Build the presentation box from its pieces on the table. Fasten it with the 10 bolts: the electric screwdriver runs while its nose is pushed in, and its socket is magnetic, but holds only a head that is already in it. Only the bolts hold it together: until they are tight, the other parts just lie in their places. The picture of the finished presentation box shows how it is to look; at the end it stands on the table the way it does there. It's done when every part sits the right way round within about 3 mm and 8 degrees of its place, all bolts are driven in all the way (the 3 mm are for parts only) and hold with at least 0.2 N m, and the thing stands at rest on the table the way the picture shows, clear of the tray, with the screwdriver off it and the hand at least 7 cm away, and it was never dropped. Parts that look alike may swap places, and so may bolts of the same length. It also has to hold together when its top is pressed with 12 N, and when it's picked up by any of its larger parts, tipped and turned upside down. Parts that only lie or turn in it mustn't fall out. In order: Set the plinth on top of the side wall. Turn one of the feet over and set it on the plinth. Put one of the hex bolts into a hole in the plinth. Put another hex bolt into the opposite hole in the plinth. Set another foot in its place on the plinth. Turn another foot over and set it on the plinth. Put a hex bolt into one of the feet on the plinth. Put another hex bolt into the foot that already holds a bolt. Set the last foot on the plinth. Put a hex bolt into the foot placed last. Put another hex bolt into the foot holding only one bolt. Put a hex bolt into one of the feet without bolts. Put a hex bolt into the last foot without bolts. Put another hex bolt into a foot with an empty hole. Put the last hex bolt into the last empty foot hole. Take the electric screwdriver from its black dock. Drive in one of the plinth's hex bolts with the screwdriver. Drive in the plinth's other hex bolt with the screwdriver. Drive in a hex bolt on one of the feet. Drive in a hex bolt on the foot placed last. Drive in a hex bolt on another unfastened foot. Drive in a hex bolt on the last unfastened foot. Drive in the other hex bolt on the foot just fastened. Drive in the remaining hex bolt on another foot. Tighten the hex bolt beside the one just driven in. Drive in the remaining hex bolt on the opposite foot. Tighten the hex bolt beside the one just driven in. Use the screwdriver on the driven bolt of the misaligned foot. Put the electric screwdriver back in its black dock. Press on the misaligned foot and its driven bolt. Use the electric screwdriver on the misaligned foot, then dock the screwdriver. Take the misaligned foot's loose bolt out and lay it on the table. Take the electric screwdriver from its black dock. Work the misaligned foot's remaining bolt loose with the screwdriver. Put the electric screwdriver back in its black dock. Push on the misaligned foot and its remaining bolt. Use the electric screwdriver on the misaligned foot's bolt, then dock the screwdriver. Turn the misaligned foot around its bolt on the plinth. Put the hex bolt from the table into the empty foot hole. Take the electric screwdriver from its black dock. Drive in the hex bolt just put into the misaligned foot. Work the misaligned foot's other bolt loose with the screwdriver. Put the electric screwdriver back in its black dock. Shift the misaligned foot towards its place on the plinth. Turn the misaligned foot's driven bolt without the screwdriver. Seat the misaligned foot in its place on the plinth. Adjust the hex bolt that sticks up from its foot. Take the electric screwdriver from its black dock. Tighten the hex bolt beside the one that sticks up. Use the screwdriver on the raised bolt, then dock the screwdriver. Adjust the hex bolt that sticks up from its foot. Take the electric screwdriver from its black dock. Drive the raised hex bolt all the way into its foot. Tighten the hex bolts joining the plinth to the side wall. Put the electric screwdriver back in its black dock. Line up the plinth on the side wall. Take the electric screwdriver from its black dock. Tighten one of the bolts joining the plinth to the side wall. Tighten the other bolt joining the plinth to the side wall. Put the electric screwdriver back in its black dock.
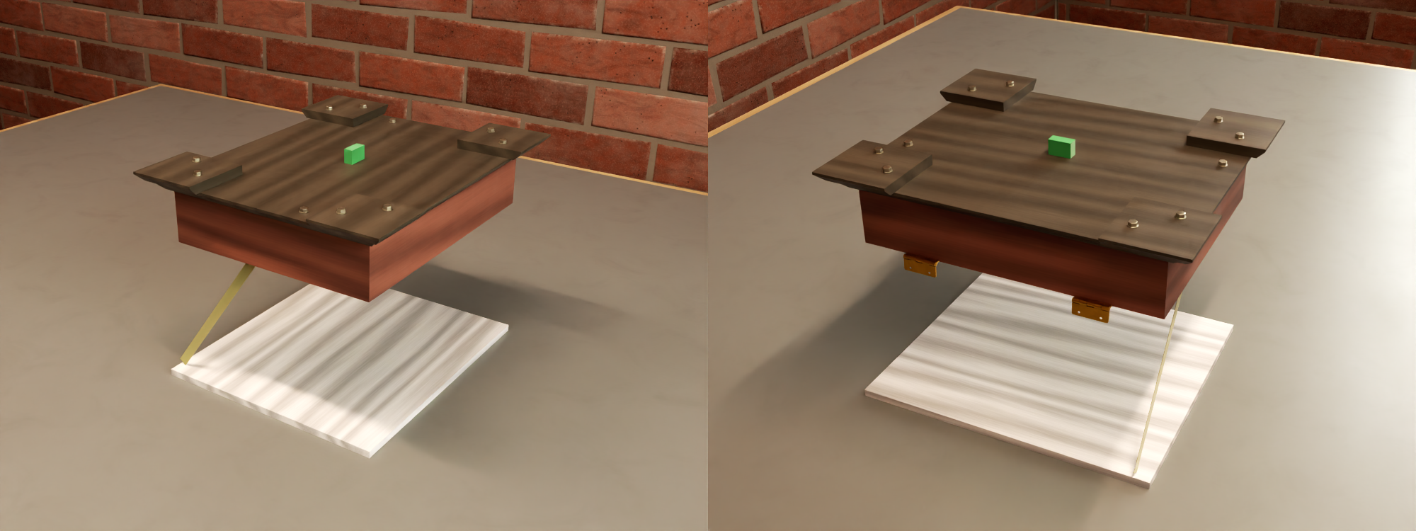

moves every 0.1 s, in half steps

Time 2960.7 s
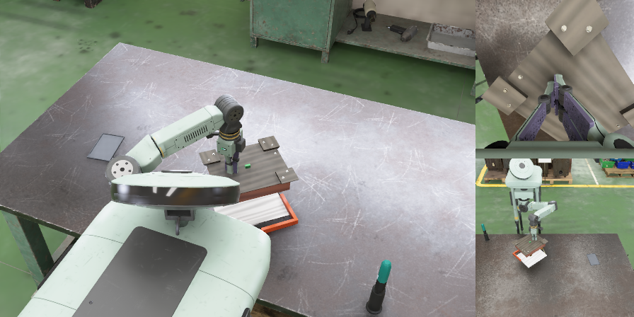C544 R489808564500600499542501591000e418763511

R500506500
hold
R500508500
hold
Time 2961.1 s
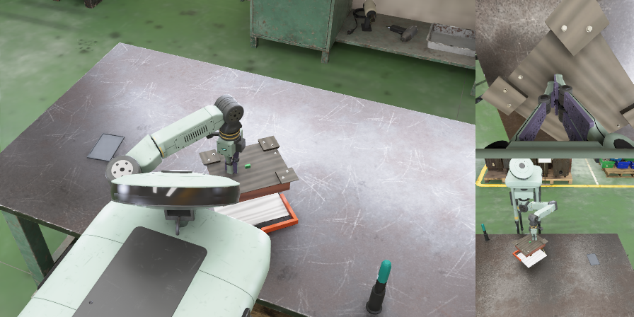C544 R489808563500600499542501591000e418763511

hold
hold
hold
hold
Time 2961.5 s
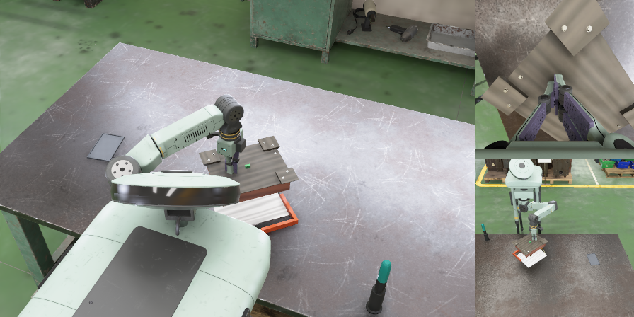C544 R489808563500600499542501591000e418763511

hold
hold
hold
hold
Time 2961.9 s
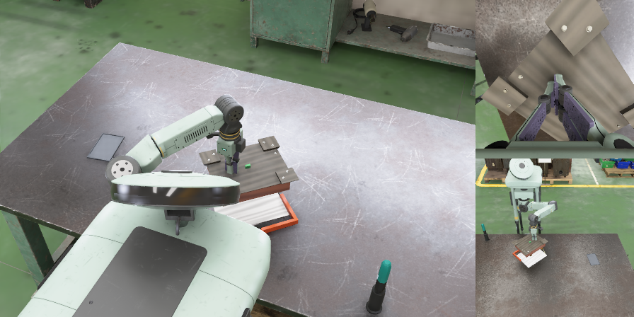C544 R489808563500600499542501591000e418763511

hold
hold
hold
hold
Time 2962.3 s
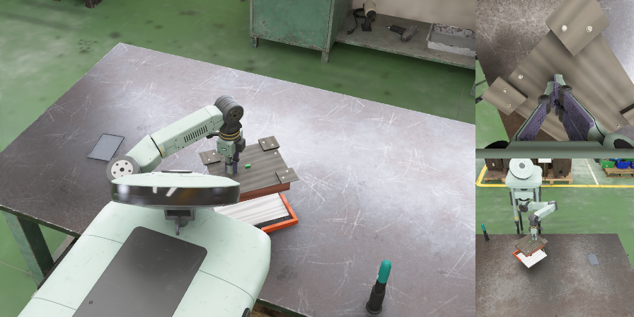C544 R489808563500600499542500591000e418763511

hold
hold
hold
hold
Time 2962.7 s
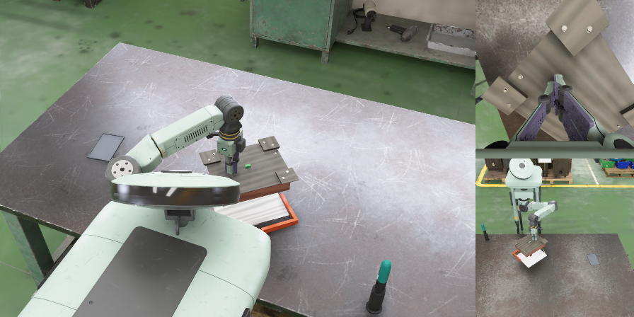C544 R489808563500600499542501591000e418763511

hold
hold
hold
hold
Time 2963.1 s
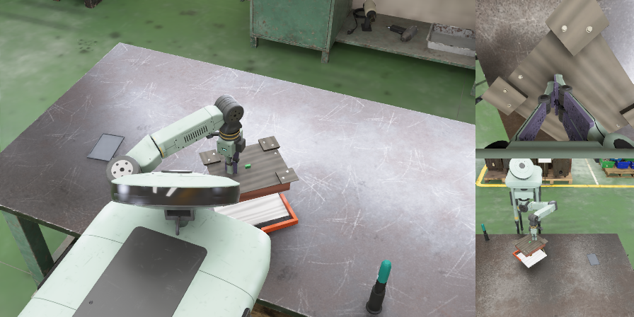C544 R489808563500600499542500591000e418763511

hold
hold
hold
hold
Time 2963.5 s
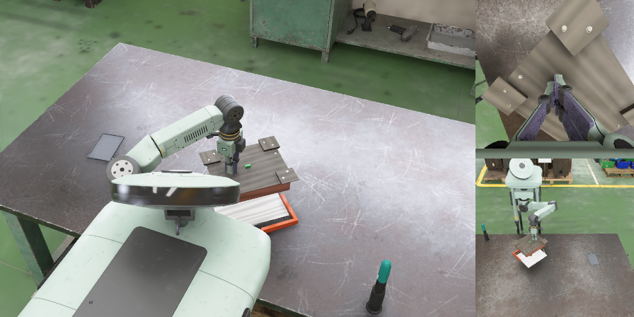C544 R489808563500600499542500591000e418763511

hold
hold
hold
hold
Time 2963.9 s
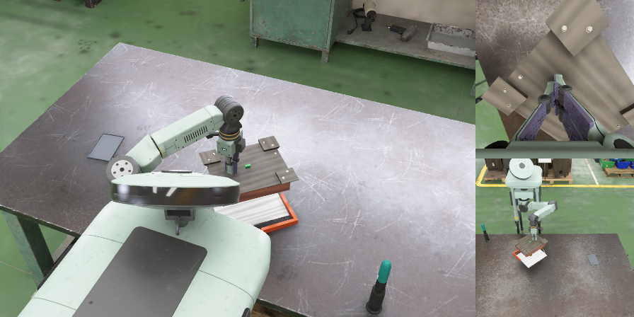C544 R489808563500600499542500591000e418763511

hold
hold
hold
hold
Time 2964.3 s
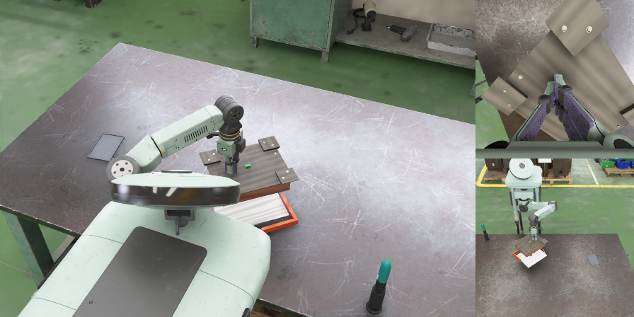C544 R489808563500600499542500591000e418763511

hold
hold
hold
R500512502
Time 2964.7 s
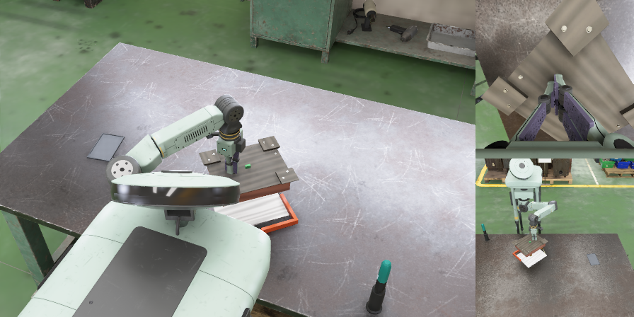C544 R489808563500600499542500591000e418763511

R500508502
hold
hold
hold
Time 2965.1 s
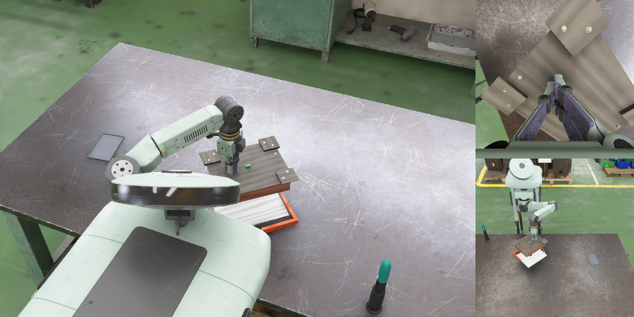C544 R489808564500600499542501591000e418763511

R500510500
hold
hold
R500512500
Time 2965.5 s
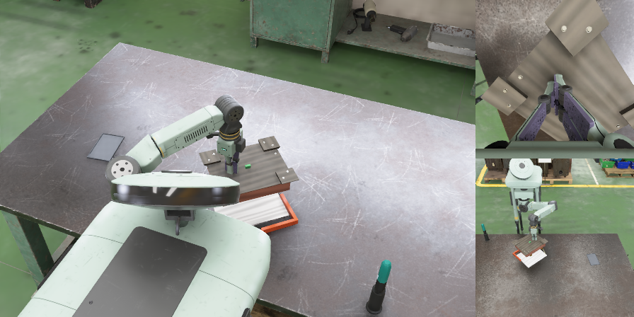C544 R489808563500600500542500591000e418763511

hold
hold
hold
hold
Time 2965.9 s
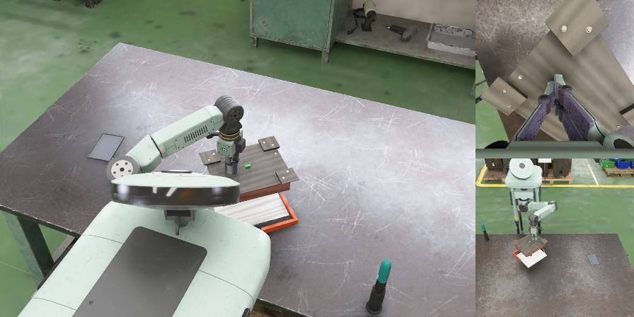C544 R489808563500600500542500591000e418763511

hold
hold
hold
hold
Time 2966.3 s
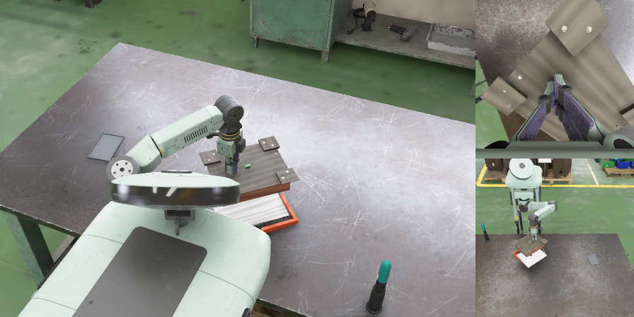C544 R489808563500600500542500591000e418763511

hold
hold
hold
hold
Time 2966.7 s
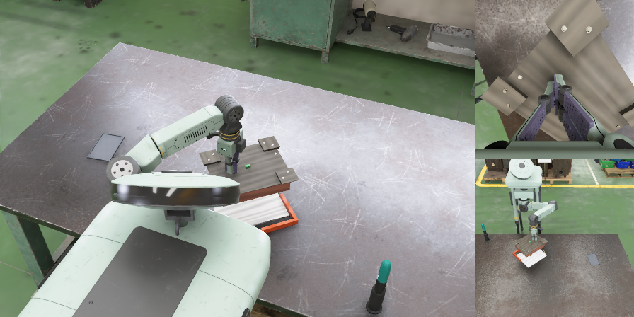C544 R489808563500600500542500591000e418763511

hold
hold
hold
hold
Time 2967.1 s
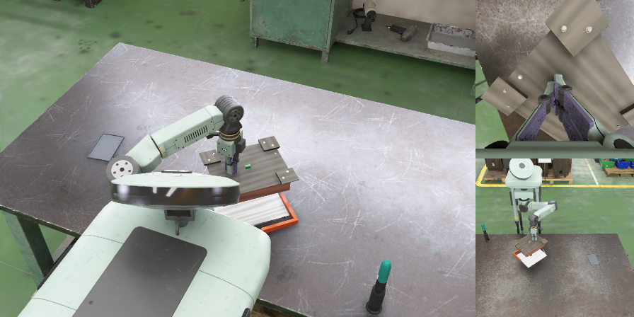C544 R489808563500600500542500591000e418763511

hold
hold
hold
hold
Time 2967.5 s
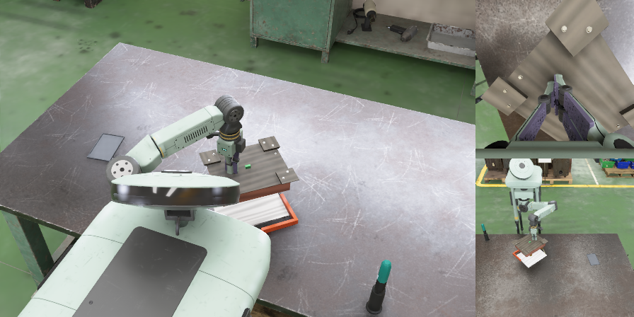C544 R489808563500600500542500591000e418763511

hold
hold
hold
hold
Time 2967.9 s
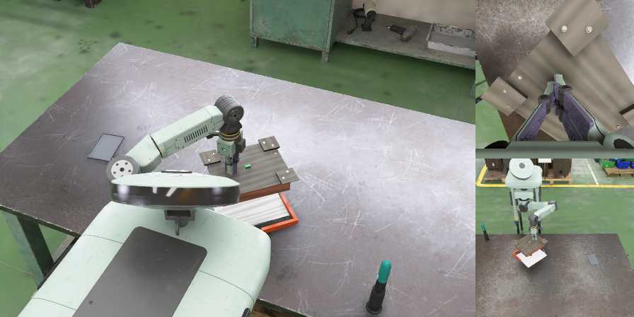C544 R489808563500600500542500591000e418763511

hold
hold
hold
hold
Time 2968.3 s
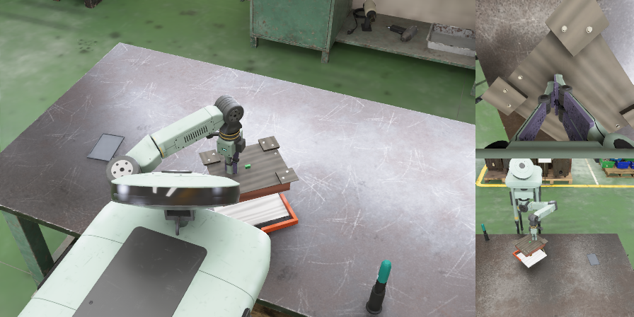C544 R489808563500600500542500591000e418763511

hold
hold
hold
hold
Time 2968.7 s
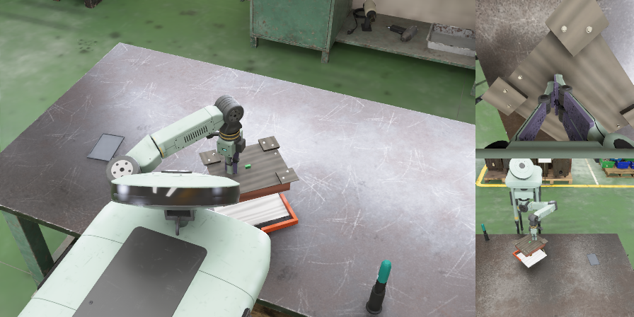C544 R489808563500600499542500591000e418763511

hold
hold
hold
hold
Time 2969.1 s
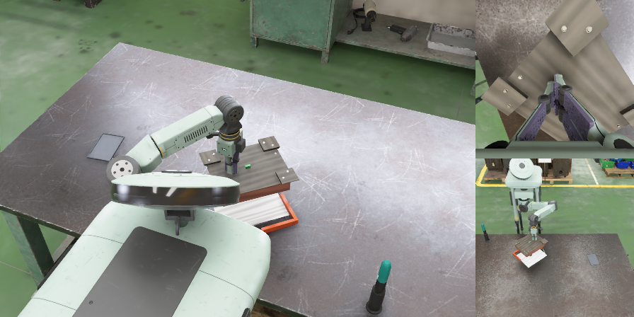C544 R489808563500600499542501591000e418763511

hold
hold
hold
hold
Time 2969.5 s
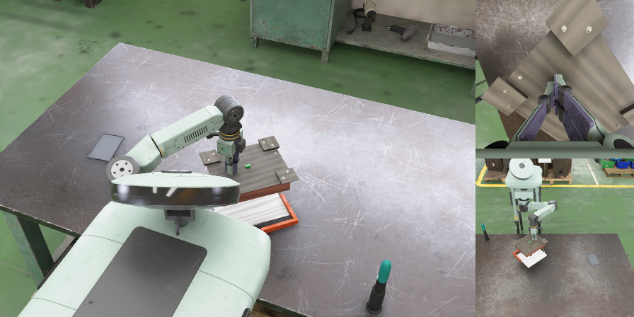C544 R489808563500600500542500591000e418763511

hold
R500514502
hold
R498516502
